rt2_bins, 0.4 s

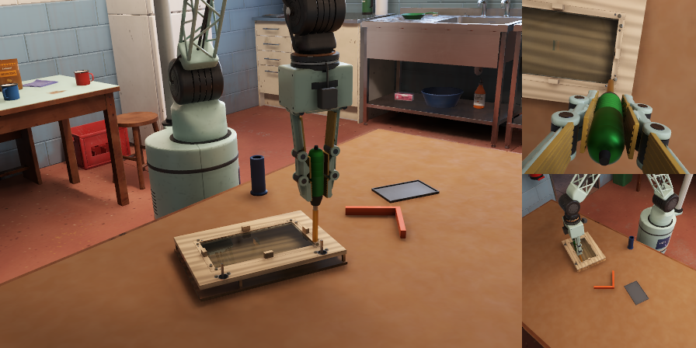R 130 -720 167, -1 0 -100, 100 6 -1, 31. Base. Camera -252 -1659 574, 26 90 -35, 95 -29 -5

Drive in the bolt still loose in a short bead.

0 130 127 138 126 128 128 226 128 128 128
